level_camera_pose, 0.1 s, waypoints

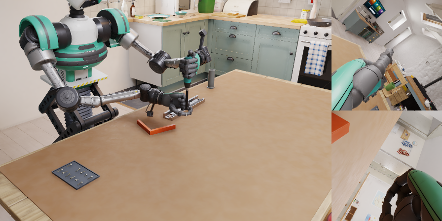R 97 544 1180, 48 19 -86, 87 0 49, 0, tips 17 39 106, 19 51 108, 7 45 63, -11 43 56, -22 42 51. L 36 317 1163, -91 -1 -41, -41 -3 91, 0, tips 64 -96 79, 22 -52 85, 5 -48 85, -12 -47 84, -30 -56 82. Base. Camera 658, 0 41 91, 100 -1 0
R524636545548519414587500549000t500500500i500500500m500500500r500500500l500500500 L509579541409499459459497591000t500500500i500500500m500500500r500500500l500500500 B500500500

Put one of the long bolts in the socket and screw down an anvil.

R524634545547520414588500548000t503517488i503485490m500501501r501500501l500500501 L509579541409500459459497591000i500500497m500500497r500500498l500500499 B500499500
